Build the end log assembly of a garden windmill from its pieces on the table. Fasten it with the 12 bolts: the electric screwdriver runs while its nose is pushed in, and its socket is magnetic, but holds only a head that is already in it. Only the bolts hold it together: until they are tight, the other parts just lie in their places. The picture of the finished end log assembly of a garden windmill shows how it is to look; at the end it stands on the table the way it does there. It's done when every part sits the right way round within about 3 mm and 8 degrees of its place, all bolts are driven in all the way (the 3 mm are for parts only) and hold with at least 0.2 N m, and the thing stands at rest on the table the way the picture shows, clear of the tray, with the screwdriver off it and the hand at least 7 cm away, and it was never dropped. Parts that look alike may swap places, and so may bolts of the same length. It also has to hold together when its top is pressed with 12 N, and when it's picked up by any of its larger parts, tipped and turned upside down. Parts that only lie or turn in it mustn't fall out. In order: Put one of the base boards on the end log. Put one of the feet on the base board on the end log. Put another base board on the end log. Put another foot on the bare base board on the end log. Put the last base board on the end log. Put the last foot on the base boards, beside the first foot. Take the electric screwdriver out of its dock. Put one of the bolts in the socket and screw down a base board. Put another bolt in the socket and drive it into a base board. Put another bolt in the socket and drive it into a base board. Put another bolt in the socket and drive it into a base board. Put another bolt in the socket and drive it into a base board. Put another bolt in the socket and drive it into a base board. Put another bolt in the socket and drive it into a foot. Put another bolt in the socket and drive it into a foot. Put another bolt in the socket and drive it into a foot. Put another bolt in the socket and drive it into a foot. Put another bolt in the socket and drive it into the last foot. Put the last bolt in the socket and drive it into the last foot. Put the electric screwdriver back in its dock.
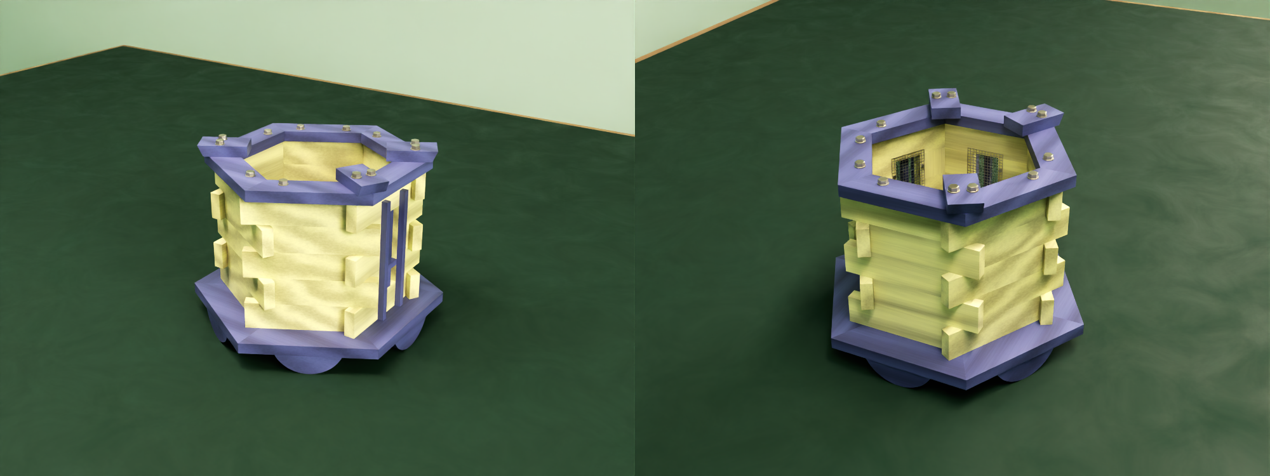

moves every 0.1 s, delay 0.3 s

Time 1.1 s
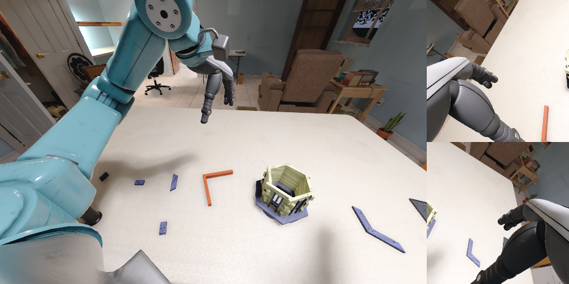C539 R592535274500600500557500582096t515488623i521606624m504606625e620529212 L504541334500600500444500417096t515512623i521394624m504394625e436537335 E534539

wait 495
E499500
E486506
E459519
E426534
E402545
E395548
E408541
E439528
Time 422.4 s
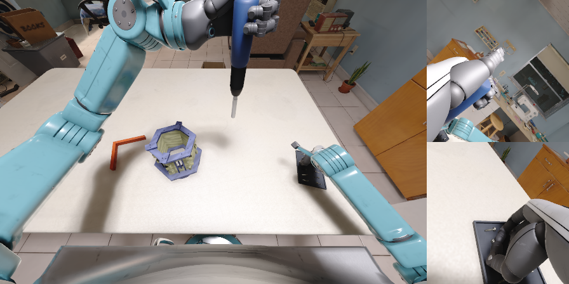C555 R594632319491599513581499558000t518540605i519554607m507545563e610595232 L520516306564496423423500436000t566405579i522453582m505456580e422565297 E500555

R497487500500499502500 L501500499500500503500
R492481500502497505500 L501501499500500503500
R485476500504494509500 L500501499500500502500
R478473499506491515500 L500500500
R472470499507488520500 L500499500
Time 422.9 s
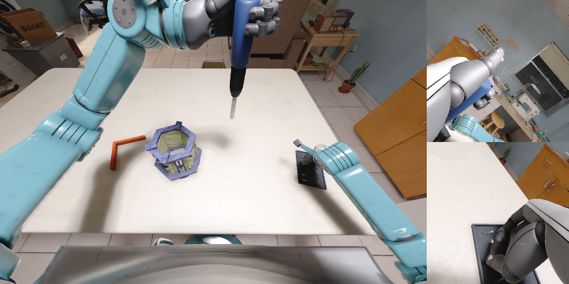C555 R592627319487598514580502560000t518541606i519554607m507545563e611594233 L521517306564497423423496436000t566405579i522453582m505456580e422563298 E500555

R467468499509486524500
R464468499509485525500
R462468499509485526500
R462468499510485526500
R462470499510485526500
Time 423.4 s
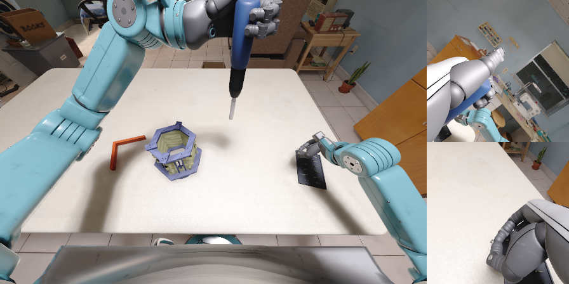C555 R575611318450584519561519577000t518541606i519554607m507545563e612593227 L521517306564497423423496436000t566405579i522453581m505456580e422563298 E500555

R461472500510485526500
R458478501510485526500
R455485501510485526500
R452493501510485526500
R448498501510485526500
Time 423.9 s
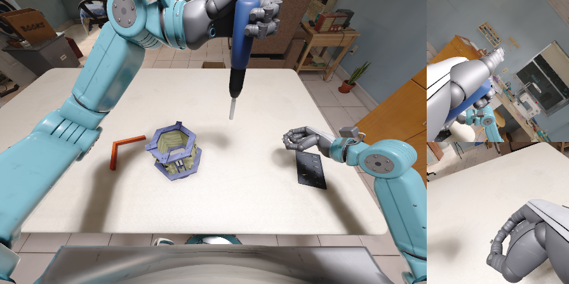C555 R553595318413549512526524593000t518541605i519554607m507545563e607597226 L521517306564497423423496436000t566405579i522453581m505456580e422563298 E500555

R446502501509485526500
R446503501509485526500
R451503501509487523500
R457503501508489520500
R468502500506491514500
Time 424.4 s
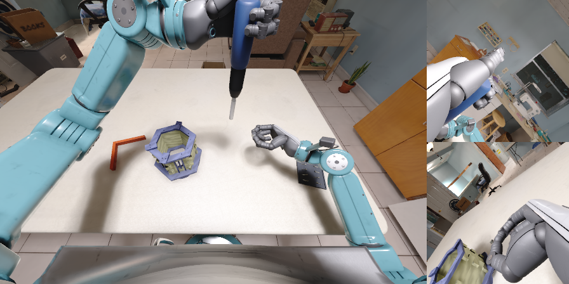C555 R528592317401508492493514599000t518541605i519554607m507545563e594605228 L521517306564497423423496436000t566405579i522453581m505456580e422563298 E500555

R479501500504494509500e487502511
R490501500
R497501500500500501500
hold
hold
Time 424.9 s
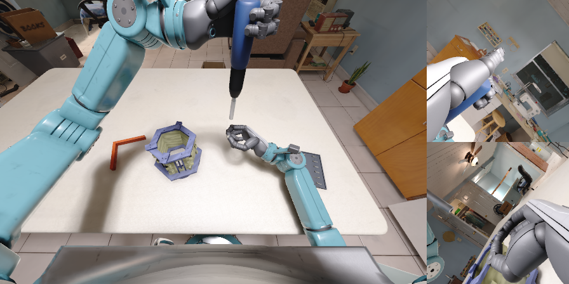C555 R510591317405482475475498597000t518541605i519554607m507545563e576611235 L521517306564497423423496436000t566405579i522453581m505456580e422563298 E500555

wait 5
Ri501497499
hold
hold
Ri500497498
Rt500503498
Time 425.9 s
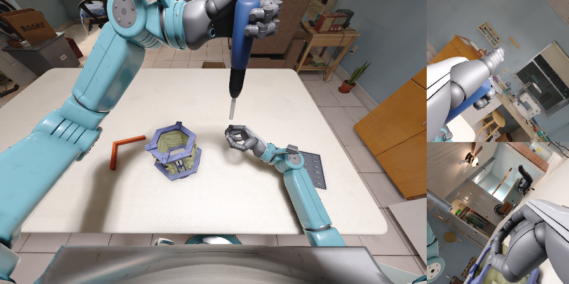C555 R510592317405481475475498597000t518541605i519553607m507545563e576611235 L521517306564497423423496436000t566405579i522453581m505456580e422563298 E500555

hold
hold
hold
hold
hold
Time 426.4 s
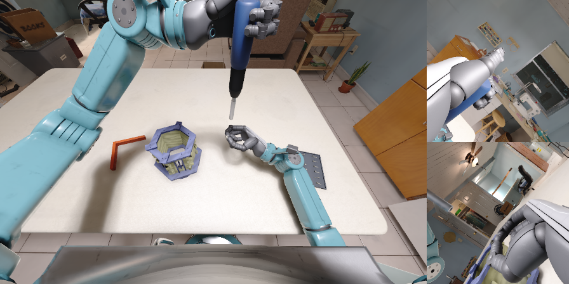C555 R510592317405481475475498597000t518541606i519553607m507545563e576611235 L521517306564497423423496436000t566405579i522453581m505456580e422563298 E500555

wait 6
L500503500
L499508500500498501500
L499515501500496501500
L500522501500495501500
L501525501500495501500
L501524500500496501500
L500518500
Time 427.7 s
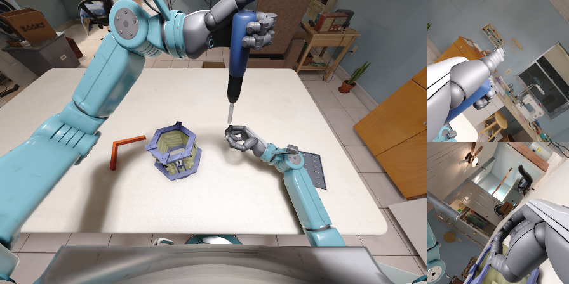C555 R510592317405481475475498597000t518541606i519553607m507545563e576611235 L521522306567497426425495433000t566405579i522453581m505456580e420565296 E500555

L500511500
L500505500
hold
hold
hold
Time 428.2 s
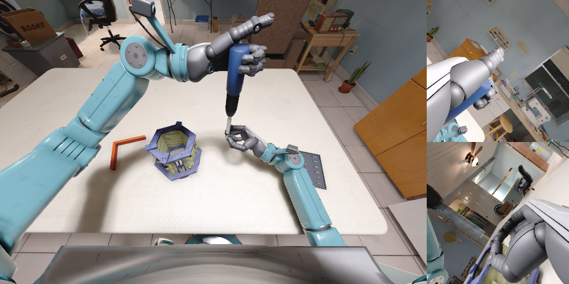C555 R510592317405481475475498597000t518541606i519553607m507545563e576611235 L521532306570497429429494430000t566405579i522453581m505456580e417572292 E500555

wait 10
Rt501503499
hold
hold
hold
Ri501496498
hold
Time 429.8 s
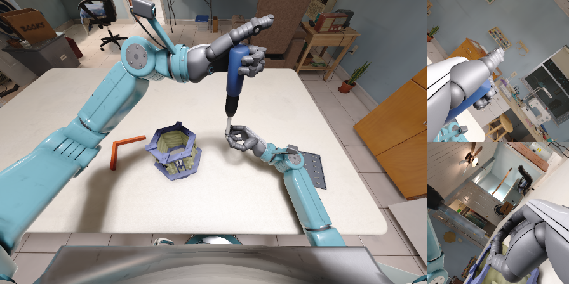C555 R510592317405481475475498597000t518541606i519553607m507545563e576611235 L521532306570497429429494430000t566405579i522453581m505456580e417572292 E500555

hold
hold
hold
hold
hold
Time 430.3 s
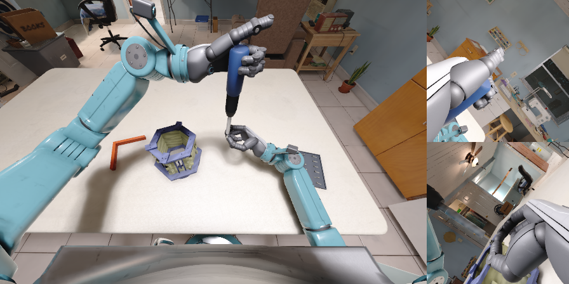C555 R510592317405481475475498597000t518541606i519553607m507545563e576611235 L521532306570497429429494430000t566405579i522453581m505456580e417572292 E500555

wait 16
R500499500t501504498
R500498501
R500497501
R500497501
R500497501
hold
hold
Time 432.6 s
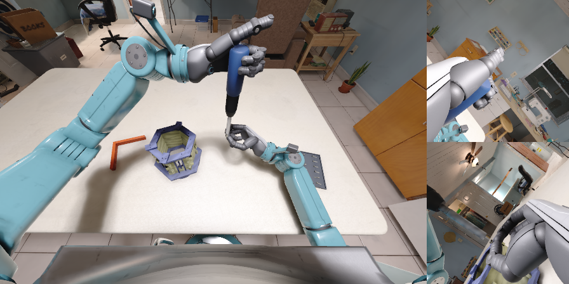C555 R510591317405481475475498597000t518541606i519553607m507545563e576611236 L521532306570497429429494430000t566405579i522453581m505456580e417572292 E500555

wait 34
Ri500497498
hold
hold
hold
hold
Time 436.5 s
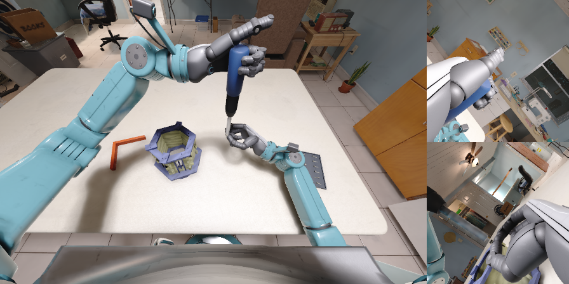C555 R510590318405481475475498597000t518541606i519553607m507545563e577611236 L521532306570497429429494430000t566405579i522453581m505456580e417572292 E500555

hold
R500499500
R500498500
R500498500
R500498501
R501497501
R501497500
R500498500
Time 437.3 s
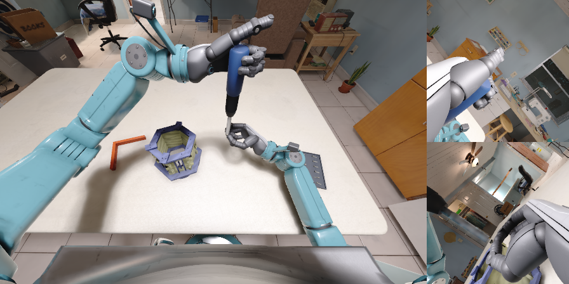C555 R510590318405481475475498597000t518541606i519553607m507545563e577611236 L521532306570497429429494430000t566405579i522453581m505456580e417572292 E500555

hold
R500499500
R500499500
R500499499
R500499498
hold
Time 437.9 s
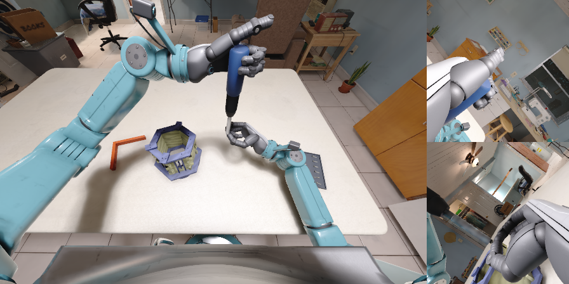C555 R510588318405481475475498597000t518541606i519553607m507545563e577611237 L521532306570497429429494430000t566405579i522453581m505456580e417572292 E500555

R501500500
R501499501
hold
hold
hold
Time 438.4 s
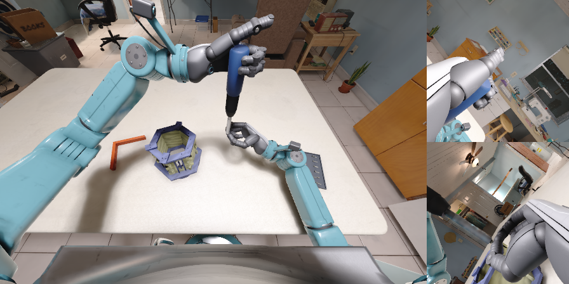C555 R510588318405481475475498597000t518541606i519553607m507545563e577611237 L521532306570497429429494430000t566405579i522454581m505456580e417572292 E500555

R500501500
R499503500
R499504500
hold
hold
hold
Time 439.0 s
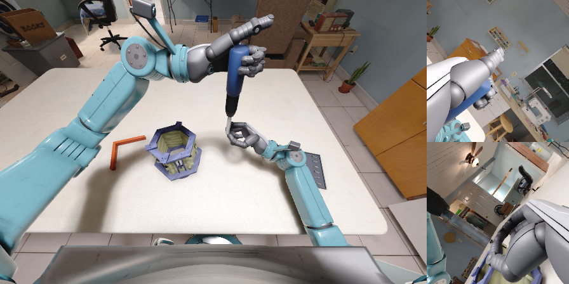C555 R510589318405481475475498597000t518541606i519553607m507545563e577611237 L521532306570497429429494430000t566405579i522454581m505456580e417572292 E500555

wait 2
R500501499500502500500
R500503499500504500500
R501504499500506500500t500504498e500501490
R501504500500506500500
R500502500e503500495
hold
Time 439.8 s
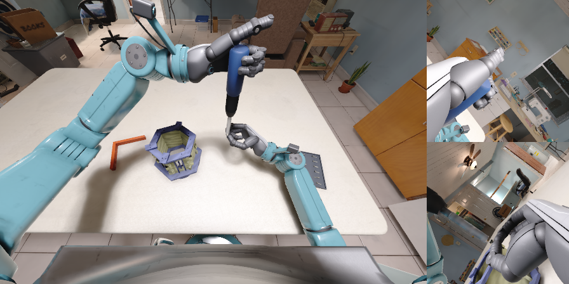C555 R510590318404481479479498598000t518541606i519553607m507545563e576611235 L521532306570497429429494430000t566405579i522454581m505456580e417572292 E500555

hold
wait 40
R500499500
R500497500
R500496500
R500495500
